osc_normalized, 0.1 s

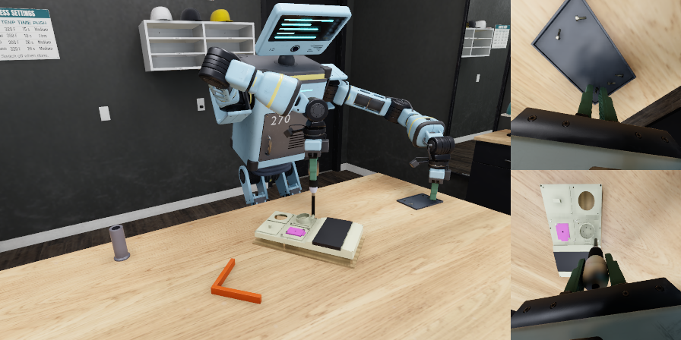R 462 -151 969, 0 0 -100, -74 68 0, 34. L 528 396 785, 0 0 -100, -54 84 0, 12. Base. Camera 1203 -731 1294, -85 42 -31, 46 89 -5

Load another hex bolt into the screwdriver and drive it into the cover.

[0.003, 0.001, -0.003, 0.000, 0.000, 0.000, 1.00, 0.001, -0.001, -0.009, 0.000, 0.000, -0.007, 0.78, 0.000, 0.000, 0.000]
